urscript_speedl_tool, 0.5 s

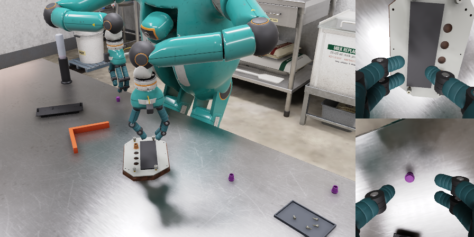R -229 538 1289, 0 100 0, 55 1 -83, 47, tips 0 -33 145, 12 31 147, -12 31 147. L -82 527 903, 4 100 2, -99 4 -12, 24, tips 0 21 145, 12 -20 147, -12 -20 147. Base. Camera 608, 0 47 88, 100 1 0

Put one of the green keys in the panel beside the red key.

speedl(in_tool([0.000, 0.000, 0.000, 0.00, 0.00, 0.00]), a=5) # right
rq_move(159) # right
set_thumb([0.000, 0.000, 0.000]) # right
set_index([0.000, 0.000, 0.000]) # right
set_middle([0.000, 0.000, 0.000]) # right
speedl(in_tool([0.130, -0.190, -0.011, -0.05, 0.02, -0.04]), a=5) # left
rq_move(176) # left
set_thumb([0.000, 0.018, 0.000]) # left
set_index([0.000, -0.019, 0.000]) # left
set_middle([0.000, -0.018, 0.000]) # left
set_base([0.000, 0.000, 0.000])
